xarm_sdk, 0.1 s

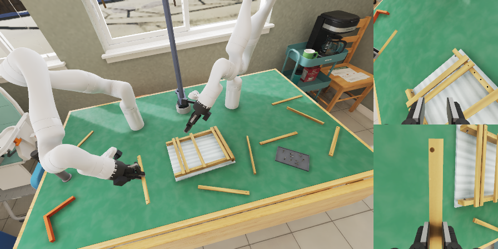R 507 -289 129, -13 51 -85, -7 85 52, 15. L 351 -25 189, 11 -59 -80, -78 44 -44, 28. Camera 908 -95 795, -69 8 -72, 21 97 -10
right.set_servo_cartesian([506.9, -289.3, 129.3, 148.4, -4.2, -172.5])
right.set_gripper_position(145)
left.set_servo_cartesian([350.7, -25.3, 189.3, -151.0, -24.3, -132.5])
left.set_gripper_position(283)

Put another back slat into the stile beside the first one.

right.set_servo_cartesian([498.1, -266.7, 138.0, 143.0, -0.7, -166.8])
right.set_gripper_position(0)
left.set_servo_cartesian([355.9, -17.9, 201.6, -149.2, -31.0, -128.2])
left.set_gripper_position(289)
